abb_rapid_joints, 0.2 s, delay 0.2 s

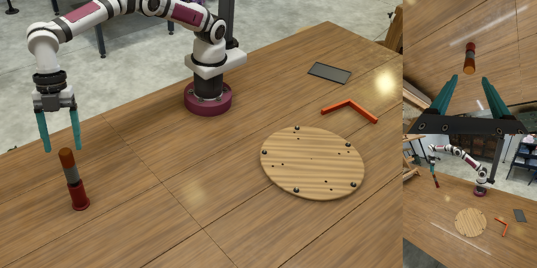R joints 79 50 46 -10 86 -77, 166 -558 228, 27 -15 -95, 50 87 0, 58. Camera 895 -709 867, -59 45 -67, 60 80 1
MoveAbsJ [79.2,50.3,45.8,-10.2,85.8,-77.4], vmax, fine, tool0;
g_MoveTo 58.1;

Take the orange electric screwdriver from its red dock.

MoveAbsJ [79.7,51.2,51.7,-6.5,77.7,-76.7], vmax, fine, tool0;
